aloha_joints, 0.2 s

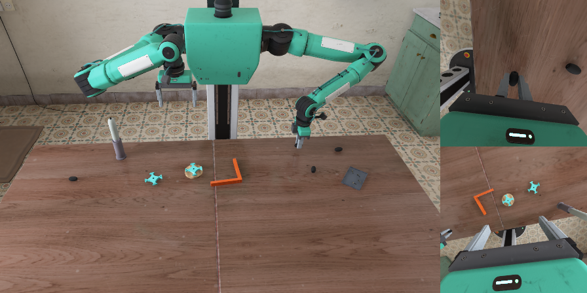R joints 84 39 -59 118 -81 116 -100, 473 -163 361, 0 0 -100, 0 -100 0, 110. L joints 56 80 -91 135 61 -72 -28, 327 350 43, -2 1 -100, 100 3 -2, 20. Torso joints 632. Base. Camera 1443 -4 989, -76 -1 -65, 0 100 0
[0.984, 1.398, -1.593, 2.365, 1.061, -1.254, -0.484, 0.18, 1.463, 0.678, -1.038, 2.059, -1.421, 2.020, -1.749, 1.00, 0.632, 0.000, 0.000, 0.000]

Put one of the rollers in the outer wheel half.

[1.031, 1.296, -1.559, 2.371, 1.134, -1.386, -0.484, 0.09, 1.462, 0.678, -1.038, 2.057, -1.422, 2.020, -1.751, 1.00, 0.632, 0.000, 0.000, 0.000]
